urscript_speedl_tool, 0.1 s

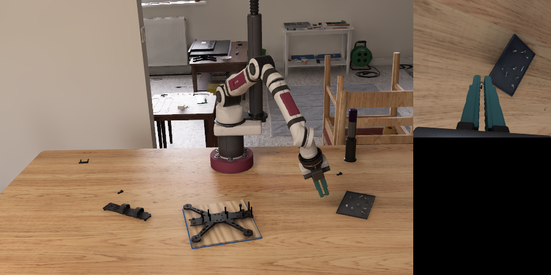R 325 755 1316, 33 91 27, 94 -34 2, 6. Camera 830, -2 38 92, 100 6 0

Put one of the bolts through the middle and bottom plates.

speedl(in_tool([-0.055, -0.187, -0.121, -0.91, 0.12, 1.18]), a=5)
rq_move(255)
